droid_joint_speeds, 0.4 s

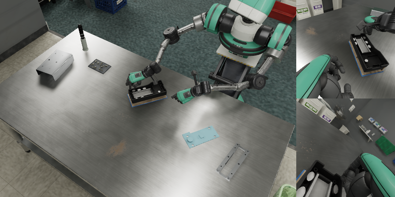R joints 55 51 -45 79 9 -69 66, 658 -472 85, 19 -31 -93, 72 -60 34, 0, tips 21 44 80, 17 48 124, 6 43 74, -10 40 66, -22 39 60. L joints 68 -2 -49 59 66 -67 22, 564 -168 123, -43 -43 -79, -82 55 15, 16, tips 17 -25 107, 17 -69 108, 6 -43 74, -9 -40 66, -22 -39 60. Torso joints 210. Base. Camera 1529 248 1349, -53 -35 -77, -55 83 -1

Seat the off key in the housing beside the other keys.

[-0.02, 0.00, -0.09, -0.03, -0.03, 0.07, 0.12, 1.00, 0.000, 0.000, 0.000, 0.000, 0.000, 0.000, 0.000, 0.000, 0.000, 0.000, 0.000, 0.000, 0.000, 0.000, 0.000, 0.00, 0.00, 0.00, 0.01, 0.00, 0.00, 0.00, 0.83, 0.000, 0.000, 0.000, 0.000, 0.000, 0.000, 0.000, 0.000, 0.000, 0.000, 0.000, 0.000, 0.000, 0.000, 0.000, 0.000, 0.000, 0.000, 0.000]
